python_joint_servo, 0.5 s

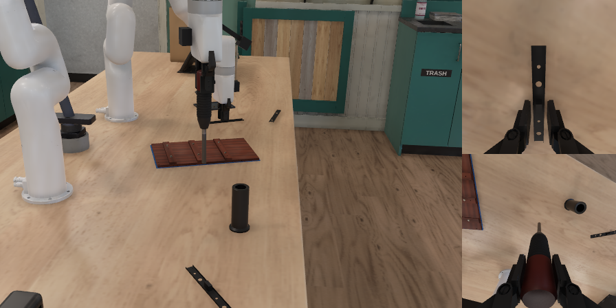R joints -1 -13 0 116 0 78 -25, 470 -341 319, 0 0 -100, 41 -91 0, 34. L joints -21 7 19 146 -5 27 28, 446 340 34, 0 -1 -100, -45 89 -1, 22. Camera 629 -1479 593, -8 93 -37, 100 9 2
right.servo_j([-0.021, -0.233, -0.002, 2.022, -0.004, 1.356, -0.441])
right.gripper.move(0.034)
left.servo_j([-0.371, 0.129, 0.333, 2.553, -0.081, 0.474, 0.492])
left.gripper.move(0.022)

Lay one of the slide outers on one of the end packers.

right.servo_j([-0.021, -0.231, -0.003, 2.017, -0.003, 1.361, -0.442])
right.gripper.move(0.000)
left.servo_j([-0.369, 0.135, 0.329, 2.555, -0.089, 0.463, 0.497])
left.gripper.move(0.000)
